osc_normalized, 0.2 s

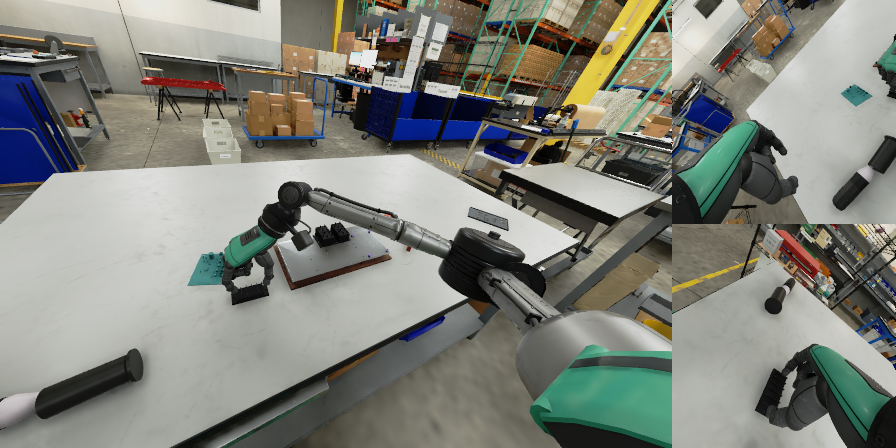R 539 -69 37, -1 -1 -100, 6 100 -1, 32, tips 16 14 125, 16 78 125, 7 43 72, -10 40 64, -21 39 57. L 504 324 287, 0 0 -100, -96 27 0, 21, tips 15 -22 124, 15 -72 126, 6 -44 74, -10 -41 66, -22 -39 59. Base. Head -28 22. Camera 197 -44 439, 69 -44 -58, -46 -88 12

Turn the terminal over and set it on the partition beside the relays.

[0.000, -0.001, -0.062, -0.008, -0.010, 0.000, 0.09, -0.002, -0.038, 0.000, -0.003, 0.043, 0.000, -0.003, 0.000, 0.015, 0.000, 0.003, 0.012, -0.003, 0.000, 0.017, 0.000, 0.000, 0.000, 0.000, 0.000, 0.000, 0.57, 0.000, 0.000, 0.000, 0.000, 0.000, 0.000, 0.000, 0.000, 0.000, 0.000, 0.000, 0.000, 0.000, 0.000, 0.000, 0.000, 0.000, 0.000, 0.000, 0.000]
